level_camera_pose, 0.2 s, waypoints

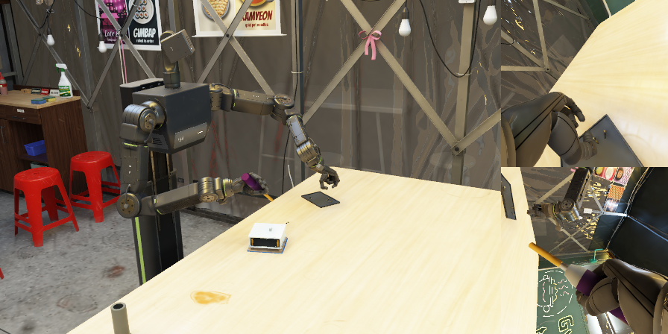R 23 654 1719, 84 39 -37, 54 -65 54, 0, tips 13 37 101, 18 42 104, 5 37 101, -10 40 102, -23 39 90. L 287 779 2040, 1 100 0, -89 1 -46, 9, tips 14 -24 91, 15 -55 91, 5 -37 62, -8 -34 56, -18 -33 50. Base. Camera 837, -1 31 95, 100 5 0
R506663680584539463554435554000t500500500i500500500m500500500r500500500l500500500 L572695760501600500411501454009t500500500i500500500m500500500r500500500l500500500 B500500500

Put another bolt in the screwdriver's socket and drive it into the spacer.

R506663680584539463554435553000t502525487i498477487m499498499l498499499 L572702759501600500411501454009i499500500
